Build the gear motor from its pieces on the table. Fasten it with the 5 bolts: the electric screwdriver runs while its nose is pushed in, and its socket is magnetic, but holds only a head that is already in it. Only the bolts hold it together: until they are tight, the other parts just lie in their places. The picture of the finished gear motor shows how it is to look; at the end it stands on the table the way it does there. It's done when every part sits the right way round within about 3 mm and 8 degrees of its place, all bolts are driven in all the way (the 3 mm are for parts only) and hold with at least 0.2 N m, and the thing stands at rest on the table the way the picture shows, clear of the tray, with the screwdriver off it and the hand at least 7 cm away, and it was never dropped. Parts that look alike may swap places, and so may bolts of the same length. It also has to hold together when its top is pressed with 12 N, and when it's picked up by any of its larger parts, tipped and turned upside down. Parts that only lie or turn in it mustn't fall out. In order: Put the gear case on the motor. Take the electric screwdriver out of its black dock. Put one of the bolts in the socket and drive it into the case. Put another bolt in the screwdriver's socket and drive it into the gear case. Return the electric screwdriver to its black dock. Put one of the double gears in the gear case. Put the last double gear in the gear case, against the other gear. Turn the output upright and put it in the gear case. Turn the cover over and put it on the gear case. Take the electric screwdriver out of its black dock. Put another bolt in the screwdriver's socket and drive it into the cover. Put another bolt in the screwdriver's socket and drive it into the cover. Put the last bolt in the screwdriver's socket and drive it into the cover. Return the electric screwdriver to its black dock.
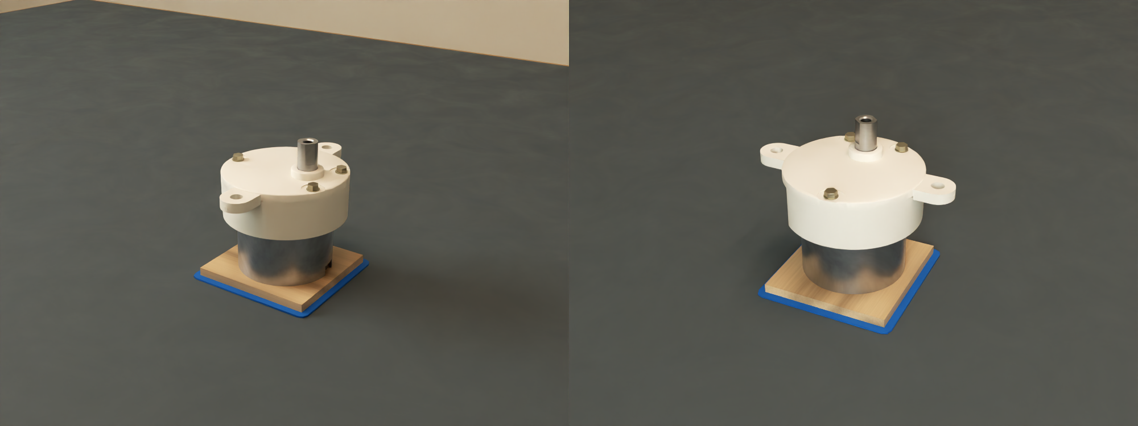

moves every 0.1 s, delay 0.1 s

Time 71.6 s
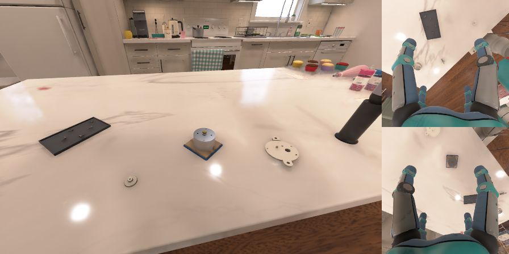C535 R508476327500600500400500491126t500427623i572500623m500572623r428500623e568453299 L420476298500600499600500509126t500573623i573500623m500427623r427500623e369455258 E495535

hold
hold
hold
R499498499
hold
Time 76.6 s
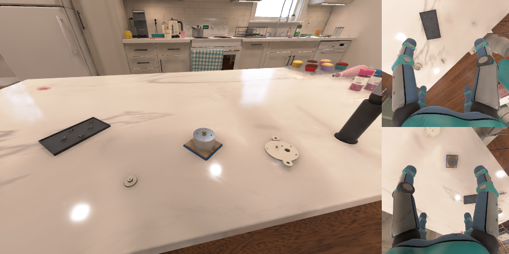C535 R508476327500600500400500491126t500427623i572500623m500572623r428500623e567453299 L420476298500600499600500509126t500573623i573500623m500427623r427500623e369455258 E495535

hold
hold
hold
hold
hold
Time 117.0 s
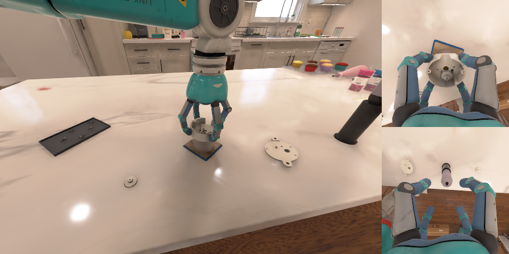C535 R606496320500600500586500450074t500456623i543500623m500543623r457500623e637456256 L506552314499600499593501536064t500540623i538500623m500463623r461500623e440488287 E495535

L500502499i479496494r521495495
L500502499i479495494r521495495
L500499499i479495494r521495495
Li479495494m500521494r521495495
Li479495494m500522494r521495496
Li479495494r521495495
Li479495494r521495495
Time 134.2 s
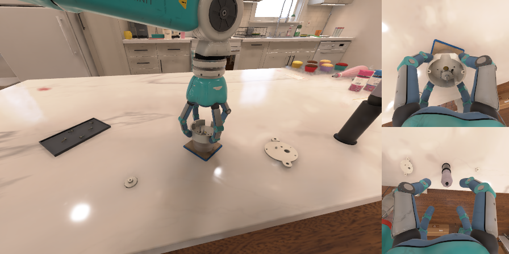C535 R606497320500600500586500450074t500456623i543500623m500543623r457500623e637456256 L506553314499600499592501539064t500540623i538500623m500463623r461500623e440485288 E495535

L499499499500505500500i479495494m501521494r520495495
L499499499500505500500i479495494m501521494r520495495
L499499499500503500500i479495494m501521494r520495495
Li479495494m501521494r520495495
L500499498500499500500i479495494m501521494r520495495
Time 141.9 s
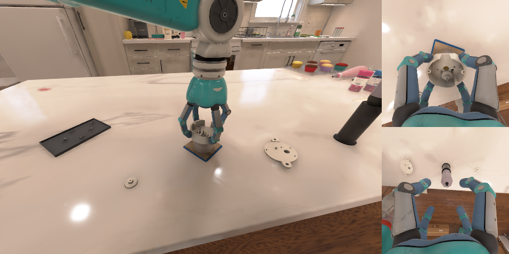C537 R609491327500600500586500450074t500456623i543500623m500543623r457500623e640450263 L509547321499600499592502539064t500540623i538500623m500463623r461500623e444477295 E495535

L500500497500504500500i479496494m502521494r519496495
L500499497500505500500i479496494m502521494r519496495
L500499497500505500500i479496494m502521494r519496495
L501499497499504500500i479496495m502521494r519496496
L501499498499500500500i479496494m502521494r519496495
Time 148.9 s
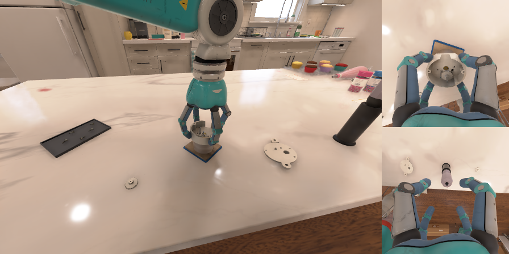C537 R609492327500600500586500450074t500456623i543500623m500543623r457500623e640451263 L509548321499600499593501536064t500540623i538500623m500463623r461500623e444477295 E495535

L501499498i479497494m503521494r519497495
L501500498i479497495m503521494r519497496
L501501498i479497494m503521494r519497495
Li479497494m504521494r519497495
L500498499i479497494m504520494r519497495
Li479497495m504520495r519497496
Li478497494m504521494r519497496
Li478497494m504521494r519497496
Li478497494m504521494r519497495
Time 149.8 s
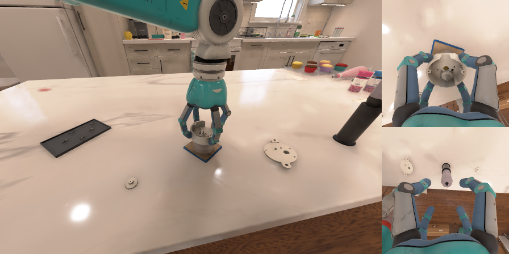C537 R609492327500600500586500450074t500456623i543500623m500543623r457500623e640450263 L509548321499600499593502537064t500540623i538500623m500463623r461500623e444477295 E495535

Li478497494m504521494r519497495
Li478497494m504521494r519497495
Li478497494m504521494r519497495
Li478497494m504521494r519497495
L500499498500499500500i478497494m504521494r519497495
L500499498500497500500i478497494m504521494r519497495
L500499498499497500500i479497495m504521494r519497496
Li479497495m504521494r519497496
L500499498500501500500i479497495m504521494r519497496
L500499498500505500500i478497494m504521494r519497496
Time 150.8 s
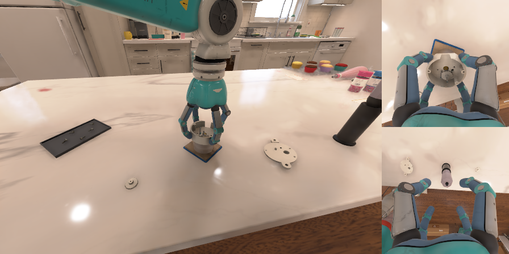C537 R609492327500600500586500450074t500456623i543500623m500543623r457500623e640450263 L509548321499600498592502540064t500540623i538500623m500463623r461500623e444477295 E495535

L500499497500507500500i478497494m504521494r519497495
L501499497500507500500i478497494m504521494r519497495
Li479497495m504521494r519497496
L502499498500499500500i479497494m504521494r519497495
L502499498499494500500i479497495m504521494r518497496
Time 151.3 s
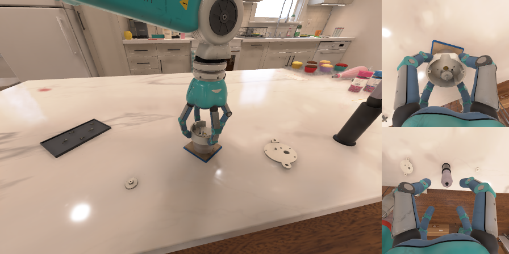C537 R609492327500600500586500450074t500456623i543500623m500543623r457500623e640450263 L509548321499600499595501532064t500540623i538500623m500463623r461500623e444477295 E495535

L501499498499491500500i478497494m504520494r519497495
L501499499500492500500i478497494m504520494r519497495
L501499499500495500500i478497494m504521494r518497495
L500499499500500500500i478497494m504521494r519497496
L500499499500505500500i477497494m504521494r519497496
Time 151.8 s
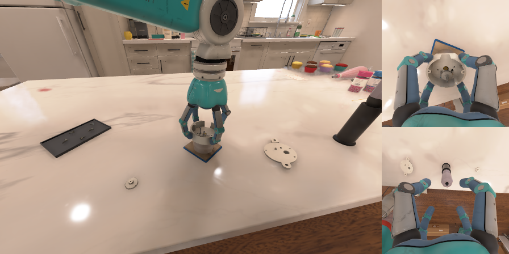C537 R609492327500600500586500450074t500456623i543500623m500543623r457500623e640450263 L509548321499600499591502542064t500540623i538500623m500463623r461500623e445477295 E495535

L500499499500508500500i477497494m504521494r519497496
L499499499500508500500i478497494m504521494r519497495
L499499498500506500500i479497494m504521494r519497495
L499499498500501500500i479497494m504521494r519497495
L500499498500497500500i479497495m504521494r519497496
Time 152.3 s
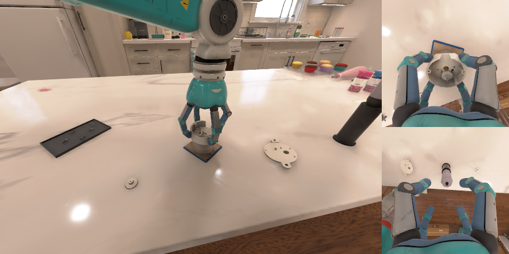C537 R609492328500600500586500450074t500456623i543500623m500543623r457500623e640450263 L509548321499600499595502532064t500540623i538500623m500463623r461500623e444477295 E495535

L500499498500495500500i479497495m504521494r519497496
L500499498500496500500i479497495m504521494r519497496
Li478497494m504521494r519497495
Li478497494m504521494r519497495
Li478497494m504521494r519497495
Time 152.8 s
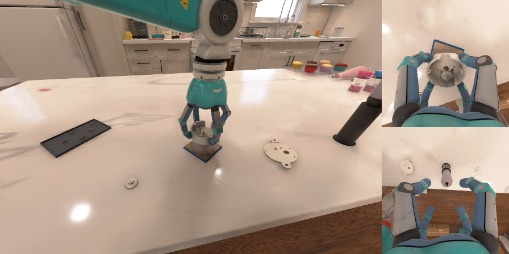C537 R609492327500600500586500450074t500456623i543500623m500543623r457500623e640450263 L509548321499600499593502537064t500540623i538500623m500463623r461500623e444477295 E495535

Li478497494m504521494r518497496
Li478497494m504521494r518497496
Li478497494m504521494r518497496
Li478497494m504521494r518497496
Li478497494m504521494r518497496
Li478497494m504521494r518497496
Li478497494m504521494r518497496
Li478497494m504521494r518497496
Li478497494m504521494r518497496
Li478497494m504521494r518497496
Li478497494m504521494r518497496
Li478497494m504521494r518497496
Li478497494m504521494r518497496
Li478497494m504521494r518497496
Li478497494m504521494r518497496
Li478497494m504521494r518497496
Li478497494m504521494r518497496
Li478497494m504521494r518497496
Li478497494m504521494r518497496
Li478497494m504521494r518497496
Li478497494m504521494r518497496
Li478497494m504521494r518497496
Li478497494m504521494r518497496
Li478497494m505521494r518497496
Li478497494m505521494r518497496
Li478497494m505521494r518497496
Li478497494m505521494r518497496
Li478497494m505521494r518497496
Li478497494m505521494r518497496
Li478497494m505521494r518497496
Li478497494m505521494r518497496
Li478497494m505521494r518497496
Li478497494m505521494r518497496
Li478498494m505521494r518497496
Li478498494m505521494r518497496
Li478498494m505521494r518497496
Li478498494m505521494r518497496
Li478498494m505521494r518498496
Li478498494m505521494r518498496
Li478498494m505521494r518498496
Li478498494m505521494r518498496
Li478498494m505521494r518498496
Li478498494m505521494r518498496
Li478498494m505521494r518498496
Li478498494m505521494r518498496
Li478498494m505521494r518498496
Li478498494m505521494r518498496
L500499498500501500500i478498494m505521494r518498496e501497500
Li478498494m505521494r518498496
Li478498494m505521494r518498496
L500500498i478498494m505521494r518498496
L500501498i478498494m505521494r518498496
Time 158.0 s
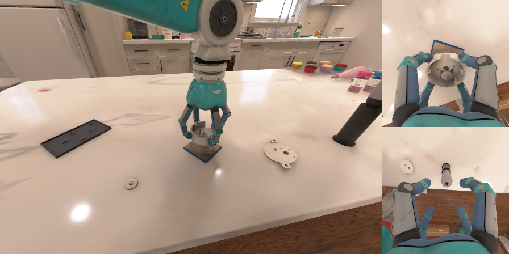C537 R609492327500600500586500450074t500456623i543500623m500543623r457500623e640451263 L509549321499600499593501536064t500540623i538500623m500463623r461500623e444476295 E495535

L500502498i478498494m505521494r518498496
L500498499i478498494m505521494r518498496
R500499499 L500498498i479498494m505521494r518498496
Li478498494m505521494r518498496
Li478498494m505521494r518498496
Li479498494m505521494r518498496
Li479498494m505521494r518498496
Li478498494m505521494r518498496
Li478498494m505521494r518498496
Li478498494m505521494r518498496
L500499498i479498494m505521494r518498496
L500499498500498500500i479498494m505521494r518498496
L499499498500496500500i478498494m505521494r518498496
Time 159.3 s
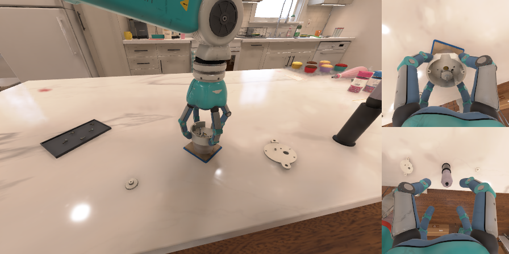C537 R609493327500600500586500450074t500456623i543500623m500543623r457500623e640451263 L509548321499600499593501536064t500540623i538500623m500463623r461500623e444476295 E495535

Li478498494m505521494r518498496
Li478498494m505521494r518498496
L499499497499503500500i478498494m505521494r518498496
L500500497499507500500i478498494m505521494r518498496
L500499497500509500500i479498494m505520494r518498495
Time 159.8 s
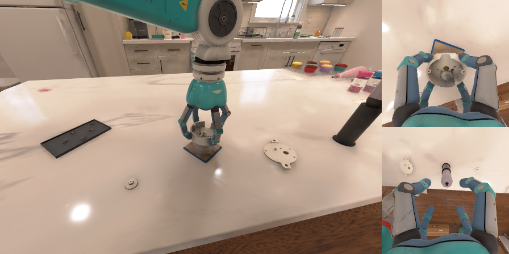C537 R609493327500600500586500450074t500456623i543500623m500543623r457500623e640451263 L509548321499600499593501538064t500540623i538500623m500463623r461500623e444476295 E495535

L501499497500507500500i479498494m505520494r518498495
L501500497500502500500i479498494m505520494r517498496
L502499497499496500500i479498494m505521494r517498496
L502499498499490500500i479498494m505521494r517498496
L502499498500488500500i479498494m505521494r517498496
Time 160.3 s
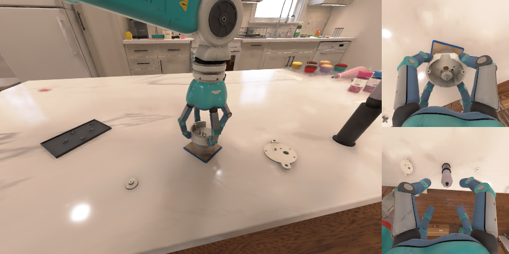C537 R609493327500600500586500450074t500456623i543500623m500543623r457500623e640451263 L509548321499600499594501534064t500540623i538500623m500463623r461500623e444476295 E495535

L501499499500492500500i478498494m505520495r517498496
Li479498494m506520494r517498496
L500499499500503500500i477498494m505520494r517498496
L499499499500508500500i478498494m505520494r517498496
L499499499500510500500i478498494m505521494r517498496
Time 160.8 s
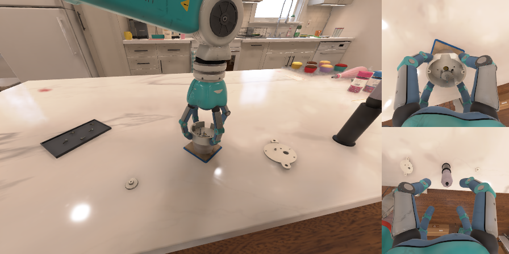C537 R609493327500600500586500450074t500456623i543500623m500543623r457500623e640451263 L509549321499600499591502541064t500540623i538500623m500463623r461500623e445476295 E495535

L499499498500509500500i478498494m505520494r517498496
L499499498500504500500i478498494m506520494r517498496
L499499497500499500500i479498494m506520494r517498496
L500499497500495500500i478498494m506520494r517498496
L500499497499493500500i479498494m506520494r517498496
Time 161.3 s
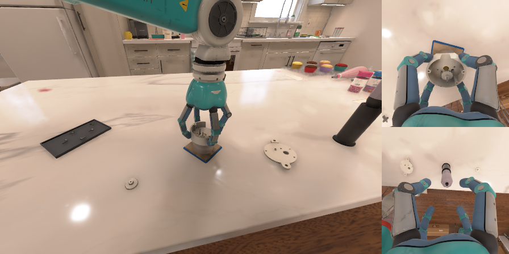C537 R609493327500600500586500450074t500456623i543500623m500543623r457500623e640451263 L508549321499600499595501531064t500540623i538500623m500463623r461500623e444476295 E495535

L500499498499496500500i479498494m506520494r517498496
L500499498500500500500i479498494m506520494r517498496
Li478498494m506520495r517498496
Li478498494m506520494r517498496
Li478498494m506520494r517498496
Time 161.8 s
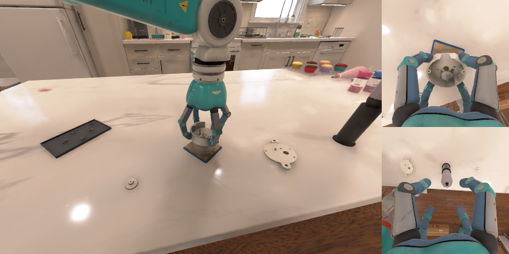C537 R609493327500600500586500450074t500456623i543500623m500543623r457500623e640451263 L509549321499600499593501536064t500540623i538500623m500463623r461500623e444476295 E495535

Li479498494m506520494r517498496
Li479498494m506520494r517498496
Li478498494m506520495r517498496
Li478499494m506520495r517498496
Li478499494m506520494r517499496
Li479499494m506520494r517499496
Li479499494m506520494r517499496
Li478499494m506520494r517499496
Li478499494m506520495r517499496
Li478499494m506520494r517499496
Li479499494m506520494r517499496
Li479499494m506520494r517499496
Li478499494m506520495r517499496
Li478499494m506520495r517499496
Li478499494m506520495r517499496
Li479499494m506520494r517499496
Li479499494m506520494r517499496
Li478499494m506520494r517499496
Li478499494m506520495r517499496
Li478499494m506520495r517499496
Li479499494m506520495r517499496
Li479499494m506520494r517499496
Li478499494m506520494r517499496
Lt501486497i478499494m506520495r517499496
Li478499494m506520495r517499496
Li479499494m506520495r517499496
Li479499494m506520494r517499496
Li478499494m506520494r517499496
Li478499494m506520494r517499496
Li478499494m506520495r517499496
Li479499494m506520495r517499496
Li479499494m506520495r517499496
Li478499494m506520495r517499496
Li478499494m506520494r517499496
Li478499494m506520494r517499496
Li479499494m506520495r517499496
Li479499494m506520495r517499496
Li478499494m506520495r517499496
Li478499494m506520495r517499496
Li478499494m506520494r517499496
Li479499494m506520494r517499496
Li479499494m506520495r517499496
Li478499494m506520495r517499496
Li478499494m506520495r517499496
Li478499494m506520495
Lm506520495
Lm506520494
Lm506520494
Lm506520495
Lm506520495
Lm506520495
Lm506520495
Lm506520495
Lm506520495
Lm506520495
Lm506520495
Lm506520495r516500496
Lm506520495
Lm506520495
Lm506520495
Lm506520495
Lm506520495
Lm506520495
Lm506520495
Lm506520495
Lm506520495
Lm506520495
Lm506520495
Lm506519495
Lm506519495
Lm506520495
Lm506520495
Lm506519495
Lm506519495
Lm506519495
Lm506519495
Lm506519495
Lm506519495
Lm506519495
Lm506519495
Lm506519495
Lm506519495
Lm506519495
Lm506519495
Lm506519495
Lm506519495
Lm506519495
Lm506519495
Lm506519495
Lm506519495
Lm506519495
Lm506519495
Lm506519495
Lm506519495
Lm506519495
Lm506519495
Lm506519495
Lm506519495
Lm506519495
Lm506519495
Lm506519495
Lm506519495
Lm506519495
Lm506519495
Lm506519495
Lm506519495
L500499498m506519495
L500500498m506519495r516500497
Lm506519495
Lm506519495
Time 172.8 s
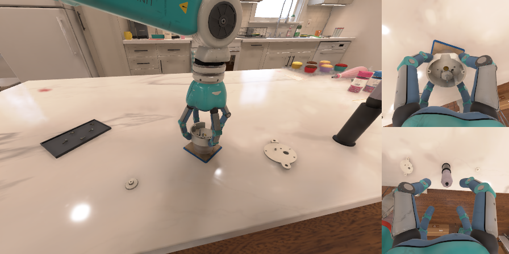C537 R609493327500600500586500450074t500456623i543500623m500543623r457500623e640451263 L509549321499600499593501536064t500540623i538500623m500463623r461500623e444476295 E495535

L500500498m506519495
Lm506519495
Lm506519495
Lm506519495
L500500498m506519495
Lm506519495
Lm506519495
Lm506519495
Lm506519495
Lm506519495
Lm506519495
Lm506519495
Lm506519495
Lm506519495
Lm506519495
Lm506519495
Lm506519495
Lm506519495
Lm506519495
Lm506519495
Lm506519495r516501496
Lm506519495r516501496
Li478501494m506519495r516501496
Li478501494m506519495
Li478501494m506519495
Li478501494m506519495r516501497
Li478501494m506519495r516501497
Li478501494m506519495r516501497
Li478501494m506519495r516501496
Li478501494m506519495r516501496
Li478501494m506519495r516501496
Li478501494m506519495r516501497
Li478501494m506519495r516501497
Lt501485497i478501494m506519495r516501497
Li478501494m506519495r516501496
Li478501494m506519495r516501496
Li478501494m506519495r516501496
Li478501494m506519495r516501497
Li478501494m506519495r516501497
Li478501494m506519495r516501497
Li478501494m506519495r516501496
Li478501494m506519495r516501496
Li478501494m506519495r516501496
Li478501494m506519495r516501497
Li478501494m506519495r516501497
Li478501494m506519495r516501497
Li478501494m506519495r516501496
Li478501494m506519495r516501496
Li478501494m506519495r516501496
Li478501494m506519495r516501497
Li478501494m506519495r516501497
Li478501494m506519495r516501497
Li478501494m506519495r516501496
Li478501494m506519495r516501496
Li478501494m506519495r516501496
Li478501494m506519495r516501497
Li478501494m506519495r516501497
Li478501494m506519495r516501497
Li478501494m506519495r516501496
Li478501494m506519495r516501496
Li478501494m506519495r516501496
Li478501494m506519495r516501497
Li478501494m506519495r516501497
Li478501494m506519495r516501497
Li478501494m506519495r516501496
Li478501494m506519495r516501496
Li478501494m506519495r516501496
Li478501494m506519495r516501497
Li478501494m506519495r516501497
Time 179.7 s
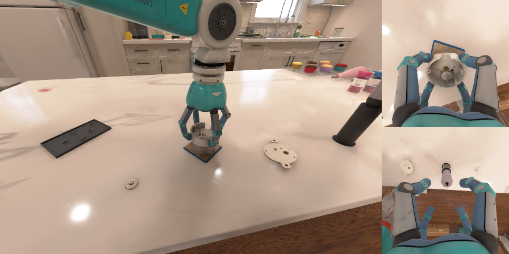C537 R609493327500600500586500450074t500456623i543500623m500543623r457500623e640451263 L509549321499600500593501536064t500540623i538500623m500463623r461500623e444477295 E495535

Li478501494m506519495r516501497
Li478501494m506519495r516501496
Li478501494m506519495r516501496
Li478501494m506519495r516501496
Li478501494m506519495r516501497
Lt501485497i478501494m506519495r516501497
Lt501485497i478501494m506519495r516501497
Li478501494m506519495r516501496
Li478501494m506519495r516501496
Li478501494m506519495r516501496
Li478501494m506519495r516501497
Lt501485497i478501494m506519495r516501497
Lt501485497i478501494m506519495r516501497
Li478501494m506519495r516501496
Li478501494m506519495r516501496
Li478501494m506519495r516501496
Lt501485497i478501494m506519495r516501497
Lt501485497i478501494m506519495r516501497
Lt501485497i478501494m506519495r516501497
Li478501494m506519495r516501496
Lt500493499i489501498m503510498r508501499
Lt500499500i499500500m500501500r501500500
Lt500501500i501500500m500499500r499500500
Lt500503500i502500500m500498500r497500500
Lt500503500i503500500m500497500r496500500
Lt500507500i508500500m500490500r492500500
Lt500511500i514500500m500486500r489500500
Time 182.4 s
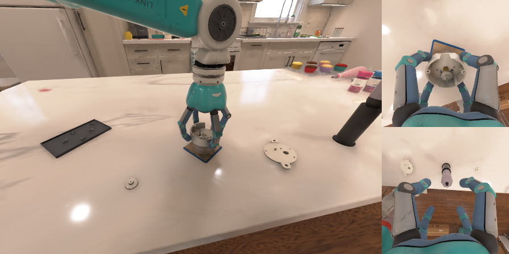C537 R609493327500600500586500450074t500456623i543500623m500543623r457500623e640451263 L509550321499600499593501536070t500544623i542500623m500460623r458500623e444477295 E495535

Lt500508500i511500500
Li506500500r494500500
hold
hold
hold
L500495500
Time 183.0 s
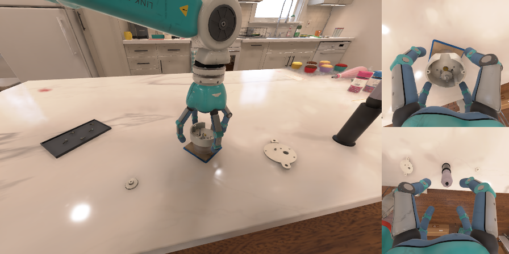C537 R609493327500600500586500450074t500456623i543500623m500543623r457500623e640451263 L509550321499600499593501536093t500553623i554500623m500447623r447500623e444477295 E495535

L501488500
L501480499
L500474499
L499473499
L500476498
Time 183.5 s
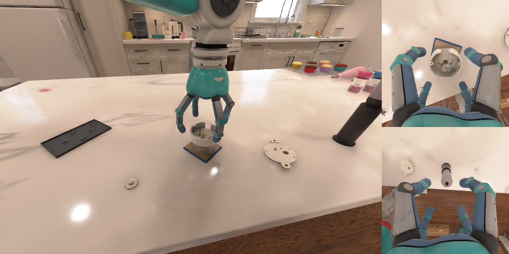C537 R609493327500600500586500450074t500456623i543500623m500543623r457500623e640451263 L509541321499600499593501536093t500553623i554500623m500447623r447500623e443473296 E495535

L500483499
L500492499
hold
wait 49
Lt500503501i506500500m500497501r494500500
Lt500510501i517500498m500491501r481500498
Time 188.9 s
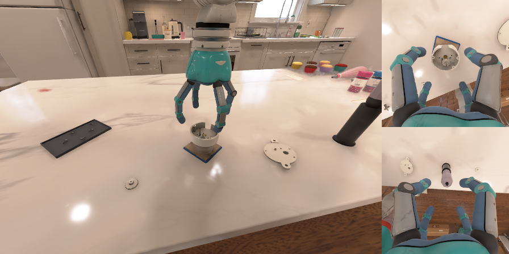C537 R609493327500600500586500450074t500456623i543500623m500543623r457500623e640451263 L509536321499600499593501536093t500553623i554500623m500447623r447500623e443469296 E495535

Lt500512501i534500491m500485500r470500493
Lt500514499i534500487m500485499r467500488
Lt500510499i522500489r475500487
hold
Li506500495r494500495
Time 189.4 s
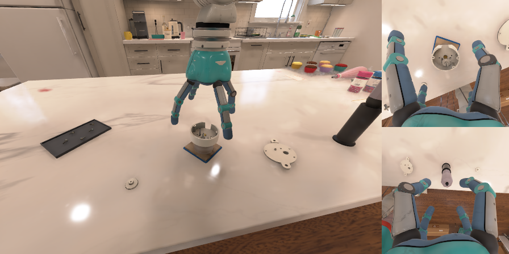C537 R609493327500600500586500450074t500456623i543500623m500543623r457500623e640451263 L509536321499600499593501536126t500572623i592500612m500428623r408500612e443469296 E495535

Li504500497
hold
hold
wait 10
Lt500498500m500503500
R501497499 L492497501500502500500t500497501m500505502
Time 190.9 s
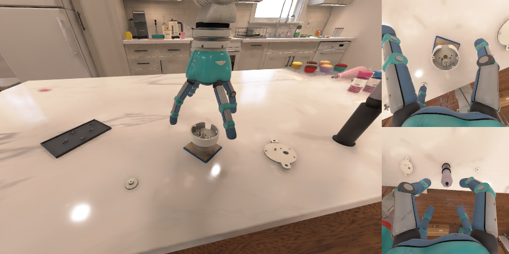C537 R609493327500600500586500450074t500456623i543500623m500543623r457500623e640451263 L509536321499600499593501536126t500572623i596500608m500428623r404500609e443469296 E495535

R502496499 L481497504500505500500t500486504i498500502m500520505r503500502
R502496498 L470497507500509500500t500475504i496500504m500536504r505500504
L462497508500511500500t500466502i494500505m500550497r505500504e466494501
L456498509500513500500t500474498i494500505m500540493r505500504
L453498509500514500500t500475492i495500504m500534484r505500504
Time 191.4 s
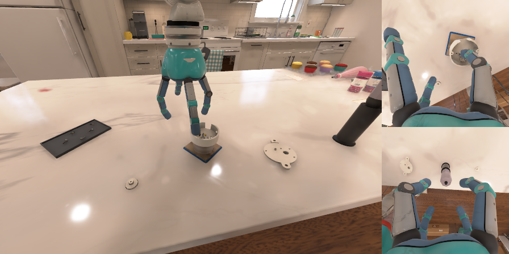C537 R609492327500600500586500450074t500456623i543500623m500543623r457500623e640450262 L495536324499600499597501522057t500541627i592500612m500471626r409500612e432468297 E495535

L452498509500514500500t500482490i495500504m500516487r506500504
L452497510500513500500t500510497i504500496m500480495r493500495
L452497510500514500500t500514498i505500496m500468506
L453497509500514500500t500513501m500477505
L453498509499513500500t500499496i505500496m500492498
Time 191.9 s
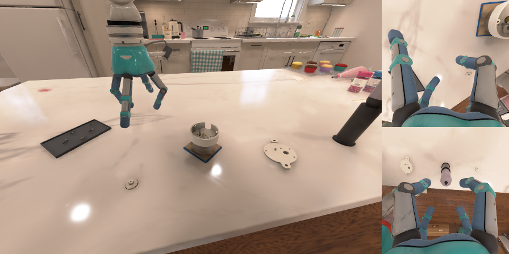C537 R609492327500600500586500450074t500456623i543500623m500543623r457500623e640450263 L468535330499600500600501496053t500536620i591500613m500469618r405500610e410466294 E495535

L452497509500513500500t500497495i505500495m500497498
L452497511500514500500t500495493m500505494
L454497512500514500500t500496494m500505495
L455498511500514500500t500492497m500510496
L455500510500514500500t500493498i503500497m500510498
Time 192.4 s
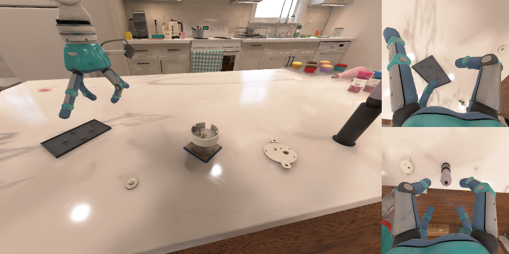C537 R609492327500600500586500450074t500456623i543500623m500543623r457500623e640450263 L443535336500600499596500471047t500531612i593500611m500470612r405500610e394465287 E495535

L458506509500513500500t500494499m500513499
L464515507500511500500t500495500m500512500
R500498500 L475523505501507500500t500496500m500505500
L486528503501504500500t500495500m500504499
L494526501t500496500
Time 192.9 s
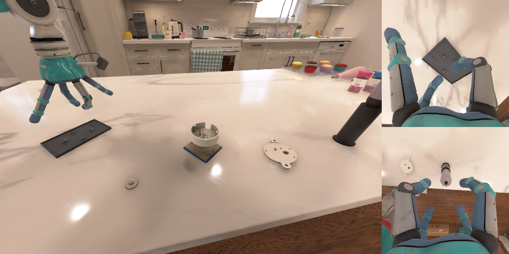C537 R609492327500600500586500450074t500456623i543500623m500543623r457500623e640450263 L424543340500600500588500453024t500522611i593500612m500484612r405500610e386469282 E495535

L498520500t500496500m500502500
L500511500t500496500
Lt500495500
L500499499t500497498i503500497m500505497
L500498499t500494495i501500499m500512492r502500501
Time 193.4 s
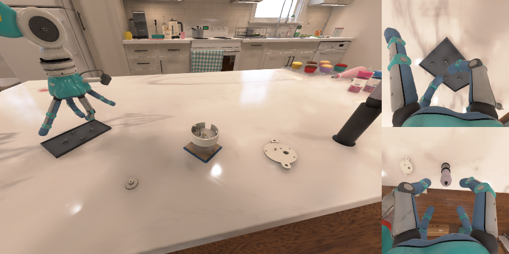C537 R609492327500600500586500450074t500456623i543500623m500543623r457500623e640450263 L424551340500600500588500452015t500515611i593500612m500486611r405500610e387474282 E495535

Lt500499500i503500497m500499500r499500499
Li506500495r498500498
Lt500502503r498500498
Li503500497m500497502r497500497
Li502500498
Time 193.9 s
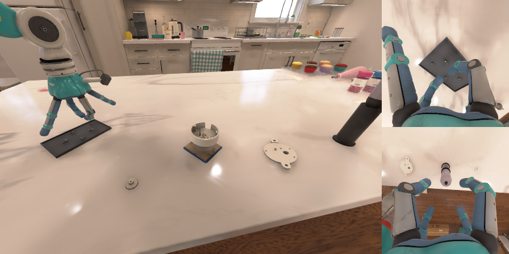C537 R609492327500600500586500450074t500456623i543500623m500543623r457500623e640450263 L423551340500600500588500452013t500513611i595500609m500487610r407500611e387474282 E495535

hold
Li502500498
Li503500497
hold
hold
Li502500498
hold
hold
hold
hold
Li502500498
hold
hold
Li502500498
hold
hold
Li502500498
Li504500496
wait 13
R500499499500501500500
R500503499500503500500
